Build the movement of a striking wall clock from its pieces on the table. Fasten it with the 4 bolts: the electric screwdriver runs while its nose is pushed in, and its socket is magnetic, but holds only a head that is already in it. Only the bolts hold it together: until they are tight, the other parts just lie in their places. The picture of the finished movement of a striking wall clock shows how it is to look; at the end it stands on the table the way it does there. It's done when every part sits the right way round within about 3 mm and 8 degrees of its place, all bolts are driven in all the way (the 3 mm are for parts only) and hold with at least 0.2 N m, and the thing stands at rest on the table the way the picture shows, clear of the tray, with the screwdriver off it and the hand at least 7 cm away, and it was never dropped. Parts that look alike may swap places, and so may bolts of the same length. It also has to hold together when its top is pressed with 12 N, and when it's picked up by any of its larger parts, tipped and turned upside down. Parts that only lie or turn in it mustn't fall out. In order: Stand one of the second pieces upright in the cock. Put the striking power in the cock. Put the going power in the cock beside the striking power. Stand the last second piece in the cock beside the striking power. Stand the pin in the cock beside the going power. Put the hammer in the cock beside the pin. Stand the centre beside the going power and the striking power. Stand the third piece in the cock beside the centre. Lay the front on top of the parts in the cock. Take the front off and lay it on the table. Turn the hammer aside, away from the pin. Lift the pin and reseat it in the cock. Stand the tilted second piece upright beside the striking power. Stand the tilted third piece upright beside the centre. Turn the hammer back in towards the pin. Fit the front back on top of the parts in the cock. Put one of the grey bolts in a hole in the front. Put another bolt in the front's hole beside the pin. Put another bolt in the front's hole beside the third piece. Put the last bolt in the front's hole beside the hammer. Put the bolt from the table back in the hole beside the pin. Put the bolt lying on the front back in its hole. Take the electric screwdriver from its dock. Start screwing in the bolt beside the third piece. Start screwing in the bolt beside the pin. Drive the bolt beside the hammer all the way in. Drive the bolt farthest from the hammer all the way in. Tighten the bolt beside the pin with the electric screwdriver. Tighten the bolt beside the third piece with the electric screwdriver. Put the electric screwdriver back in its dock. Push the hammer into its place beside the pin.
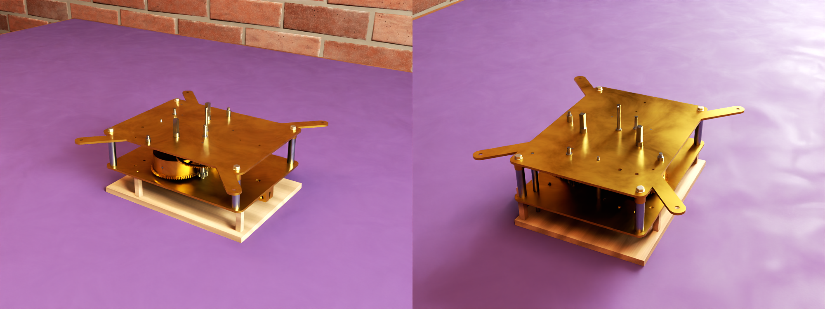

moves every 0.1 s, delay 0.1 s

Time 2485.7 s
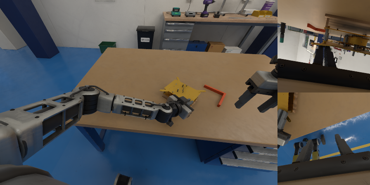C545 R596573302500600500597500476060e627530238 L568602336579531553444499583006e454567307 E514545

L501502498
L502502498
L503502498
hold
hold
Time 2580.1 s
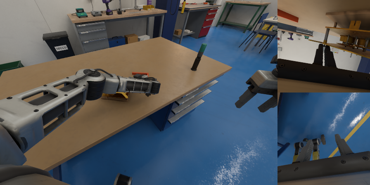C545 R596572303500600500597501476060e626532239 L483602382436531571426500433006e461554312 E514545

hold
hold
hold
hold
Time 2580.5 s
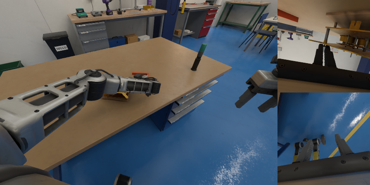C545 R596572303500600500597501476060e627532239 L484602382436531570426500433006e462554312 E514545

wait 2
L500502501
L499500501
hold
L499500501500500500514
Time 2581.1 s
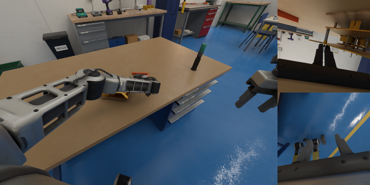C545 R596572303500600500597501476060e626532239 L483602382437531571426500433006e461554312 E514545

L499500501500500500506
hold
hold
hold
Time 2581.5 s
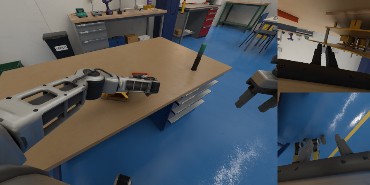C545 R596572302500600500597501476060e627532239 L483602383436532571426500433012e461554312 E514545

hold
hold
L501496500
L502490500500500500507
L504484496
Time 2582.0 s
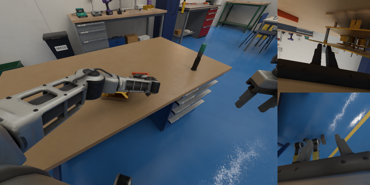C545 R596572303500600500597501476060e626532239 L483601383437531571426500433012e461553312 E514545

L505481492500500500509e497486504
L508478490
L509477490
L506485494
